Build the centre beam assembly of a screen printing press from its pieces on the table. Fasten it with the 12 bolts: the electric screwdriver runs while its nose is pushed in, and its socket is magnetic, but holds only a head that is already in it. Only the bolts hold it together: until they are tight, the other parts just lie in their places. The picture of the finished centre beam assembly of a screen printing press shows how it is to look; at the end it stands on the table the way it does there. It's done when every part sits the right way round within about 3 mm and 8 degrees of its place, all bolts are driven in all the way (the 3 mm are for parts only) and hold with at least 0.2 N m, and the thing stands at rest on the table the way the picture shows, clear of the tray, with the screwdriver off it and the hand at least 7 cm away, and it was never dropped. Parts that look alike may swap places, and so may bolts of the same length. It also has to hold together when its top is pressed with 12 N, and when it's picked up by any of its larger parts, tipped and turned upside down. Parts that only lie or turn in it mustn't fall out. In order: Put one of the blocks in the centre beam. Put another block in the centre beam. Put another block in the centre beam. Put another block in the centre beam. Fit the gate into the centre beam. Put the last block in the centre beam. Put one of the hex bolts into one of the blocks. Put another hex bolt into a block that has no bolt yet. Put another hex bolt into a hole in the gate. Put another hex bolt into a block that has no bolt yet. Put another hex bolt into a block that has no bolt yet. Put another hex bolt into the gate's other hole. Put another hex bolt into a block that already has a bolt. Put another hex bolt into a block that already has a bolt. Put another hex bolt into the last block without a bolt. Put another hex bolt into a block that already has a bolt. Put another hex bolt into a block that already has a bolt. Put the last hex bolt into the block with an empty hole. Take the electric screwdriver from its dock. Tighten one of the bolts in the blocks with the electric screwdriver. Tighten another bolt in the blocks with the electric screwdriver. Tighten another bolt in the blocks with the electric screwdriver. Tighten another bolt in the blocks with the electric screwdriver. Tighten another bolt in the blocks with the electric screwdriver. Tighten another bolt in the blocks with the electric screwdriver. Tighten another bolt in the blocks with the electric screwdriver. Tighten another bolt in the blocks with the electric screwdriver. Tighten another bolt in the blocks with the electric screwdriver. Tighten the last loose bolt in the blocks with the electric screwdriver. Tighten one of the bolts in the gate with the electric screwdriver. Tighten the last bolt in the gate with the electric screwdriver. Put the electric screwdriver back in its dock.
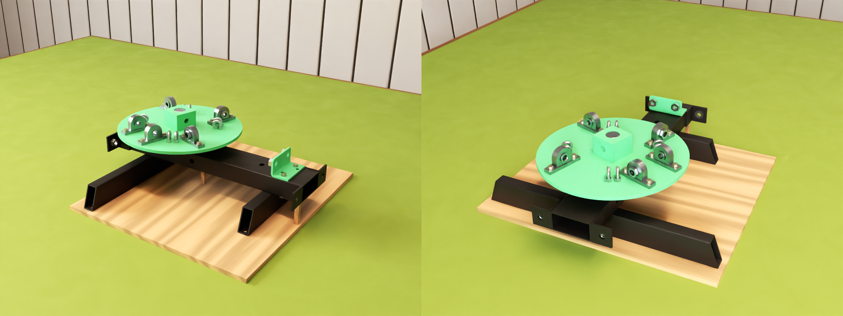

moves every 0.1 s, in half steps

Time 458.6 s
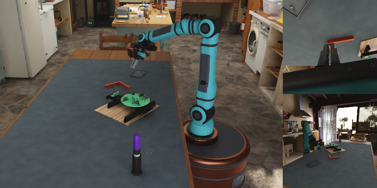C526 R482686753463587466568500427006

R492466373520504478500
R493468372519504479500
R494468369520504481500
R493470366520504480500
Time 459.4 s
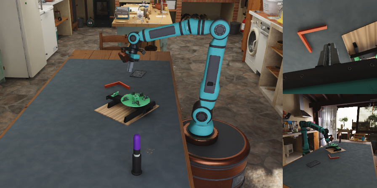C526 R479677710485598488564501424006

R494484367518504476500
R496484367518504476500
R492488367517504476500
R490490369517504475500
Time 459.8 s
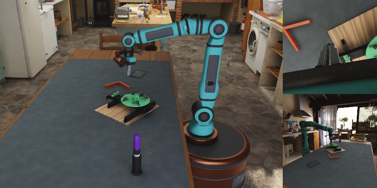C526 R478675688498600499563501422006

R490492369517504475500
R490494367517504475500
R491498366517504475500
R490502366518504473500
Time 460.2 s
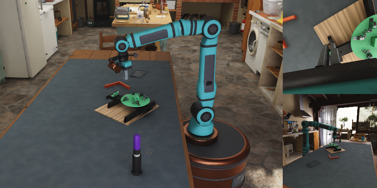C526 R476674667512599510561501421006

R492506366519506472500
R493510367519506472500
R492516367520506470500
R491520370520506470500
